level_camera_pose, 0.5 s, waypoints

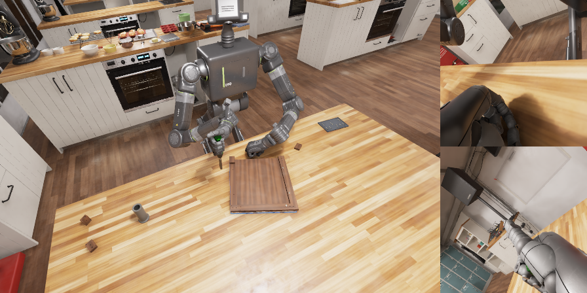R -19 541 550, 40 -2 -92, -92 -5 -40, 0, tips 66 95 80, 22 42 73, 5 40 72, -11 37 70, -28 42 74. L 120 856 807, -8 100 2, 96 8 -25, 0, tips 18 -40 104, 19 -54 106, 6 -44 67, -10 -42 60, -21 -40 54. Base. Camera 850, -5 69 72, 100 7 0
R495635388540498408408495460000t500500500i500500500m500500500r500500500l500500500 L530714452492600502596508475000t500500500i500500500m500500500r500500500l500500500 B500500500

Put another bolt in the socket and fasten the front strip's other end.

Rt498501500i500502497m500501495r500501496l500500499 L530709452492600502596508475000t500497500i500503499
